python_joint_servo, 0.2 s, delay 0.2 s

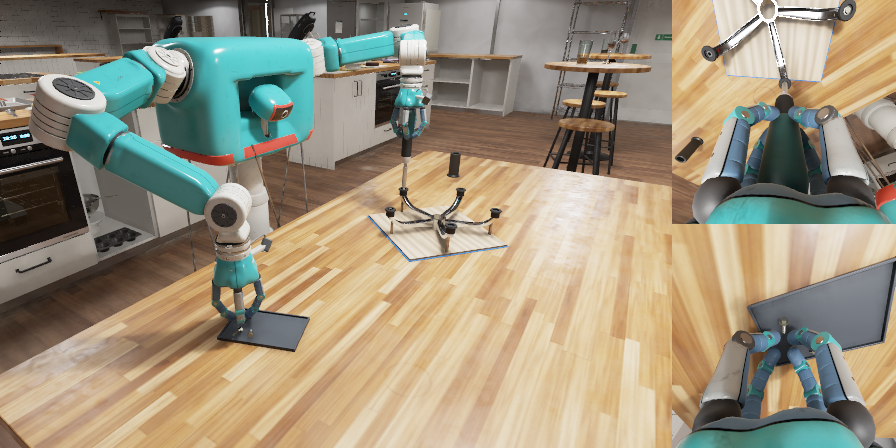R joints 53 76 -80 97 -98 59 -104, 410 -438 31, 0 0 -100, 75 -66 0, 16, tips 0 -15 123, 14 0 123, 0 15 123, -15 0 123. L joints 86 66 -77 115 -83 83 -15, 422 236 246, 2 -1 -100, 16 -99 1, 25, tips 0 16 123, 16 0 122, 0 -22 122, -23 0 122. Torso joints 460. Base. Camera 930 -890 512, -51 76 -41, 83 56 0
right.servo_j([0.927, 1.331, -1.398, 1.698, -1.704, 1.038, -1.819])
right.gripper.move(0.016)
right.move_thumb(0.000, -0.015, 0.123)
right.move_index(0.014, 0.000, 0.123)
right.move_middle(0.000, 0.015, 0.123)
right.move_ring(-0.015, 0.000, 0.123)
left.servo_j([1.500, 1.157, -1.340, 1.999, -1.451, 1.450, -0.263])
left.gripper.move(0.025)
left.move_thumb(0.000, 0.016, 0.123)
left.move_index(0.016, 0.000, 0.122)
left.move_middle(0.000, -0.022, 0.122)
left.move_ring(-0.023, 0.000, 0.122)
torso.move(0.460)
base.move(0.000, 0.000, 0.000)

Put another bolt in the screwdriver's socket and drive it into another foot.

right.servo_j([0.939, 1.347, -1.392, 1.716, -1.696, 1.052, -1.817])
right.move_index(0.015, 0.000, 0.123)
right.move_ring(-0.015, 0.000, 0.124)
left.servo_j([1.409, 1.139, -1.187, 1.997, -1.480, 1.549, -0.255])
left.gripper.move(0.010)
left.move_thumb(-0.002, -0.001, 0.113)
left.move_index(-0.006, -0.005, 0.108)
left.move_middle(-0.008, 0.010, 0.101)
left.move_ring(0.010, -0.004, 0.102)
torso.move(0.451)
